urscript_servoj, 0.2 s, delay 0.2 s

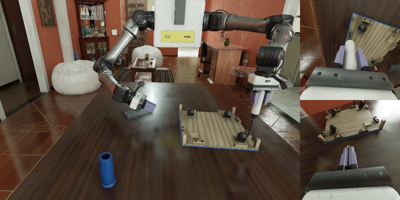R joints 22 40 -42 90 -68 49 -80, 486 -154 84, 16 92 -36, 98 -17 0, 2. L joints 86 38 -105 78 90 -72 -140, 616 269 184, 3 -1 -100, 0 -100 1, 30. Torso joints 381. Base. Camera 1295 -159 466, -92 -1 -39, -1 100 1
servoj([0.3757, 0.6974, -0.7254, 1.5768, -1.1940, 0.8621, -1.4003]) # right
rq_move(250) # right
servoj([1.5085, 0.6707, -1.8274, 1.3559, 1.5704, -1.2517, -2.4478]) # left
rq_move(174) # left
set_torso([0.381])
set_base([0.000, 0.000, 0.0000])

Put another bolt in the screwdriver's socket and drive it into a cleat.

rq_move(254) # right
servoj([1.5456, 0.6872, -1.8090, 1.3887, 1.5766, -1.2937, -2.4364]) # left
rq_move(252) # left
